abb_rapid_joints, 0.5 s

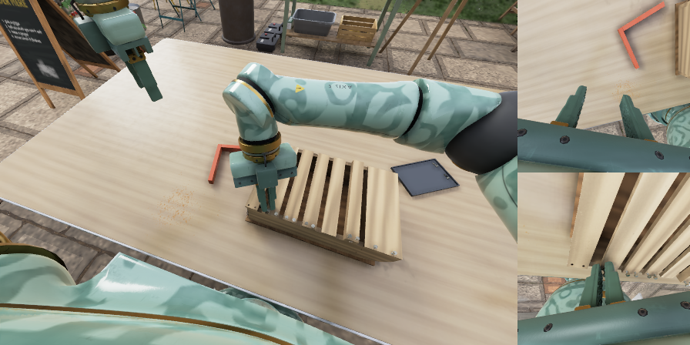R joints 103 -4 -93 91 -113 121 26, 352 53 98, -32 -23 -92, 49 -87 4, 6. L joints 148 66 -115 114 -109 119 -25, 452 330 245, -1 0 -100, -50 -86 1, 49. Torso joints 201. Base. Head 18 57. Camera 196 22 460, 52 17 -84, 31 -95 0
T_ROB_R: MoveAbsJ [103.2,-4.4,-93.4,91.4,-112.7,121.1,26.3], vmax, fine, tool0;
T_ROB_R: g_MoveTo 6.1;
T_ROB_L: MoveAbsJ [147.5,65.7,-115.3,113.7,-109.1,118.8,-24.8], vmax, fine, tool0;
T_ROB_L: g_MoveTo 48.9;
Set_torso [201.1];
Set_base [0.0,0.0,0.0];
Set_head [17.9,56.9];

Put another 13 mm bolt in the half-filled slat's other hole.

T_ROB_R: MoveAbsJ [103.0,-4.5,-93.6,91.3,-112.8,120.9,26.4], vmax, fine, tool0;
T_ROB_R: g_MoveTo 3.5;
Set_base [0.0,0.3,0.0];
